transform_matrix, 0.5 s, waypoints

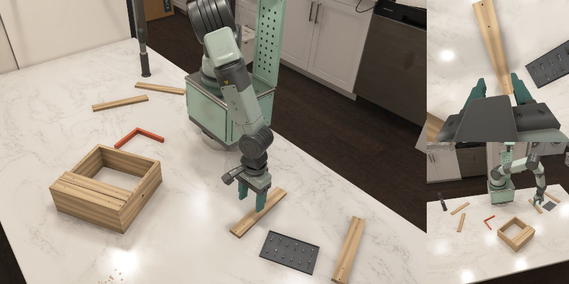R 196 357 66, 1 2 -100, -8 100 2, 57. Camera 762 914 913, -48 -62 -62, -79 61 0
matrix: -0.997 -0.081 0.006 0.196 -0.081 0.997 0.017 0.357 -0.007 0.017 -1.000 0.066; gripper: 0.057

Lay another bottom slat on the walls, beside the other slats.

matrix: -0.984 -0.176 -0.005 0.162 -0.176 0.984 0.001 0.365 0.005 0.002 -1.000 0.032; gripper: 0.051
